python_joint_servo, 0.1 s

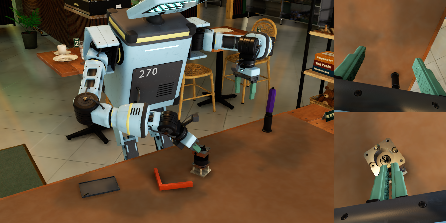R joints 81 35 -77 90 100 -56 -50, 493 -51 127, -5 67 -74, 100 5 -2, 6. L joints 103 51 -73 114 91 -103 -27, 437 237 288, 0 0 -100, -100 0 0, 80. Torso joints 465. Camera 1559 -826 870, -78 47 -40, 52 86 -1
right.servo_j([1.412, 0.613, -1.352, 1.575, 1.741, -0.978, -0.879])
right.gripper.move(0.006)
left.servo_j([1.792, 0.884, -1.274, 1.992, 1.594, -1.790, -0.468])
left.gripper.move(0.080)
torso.move(0.465)

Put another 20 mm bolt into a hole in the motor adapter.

right.servo_j([1.413, 0.613, -1.353, 1.575, 1.737, -0.978, -0.878])
right.gripper.move(0.005)
left.servo_j([1.793, 0.884, -1.274, 1.991, 1.594, -1.791, -0.468])
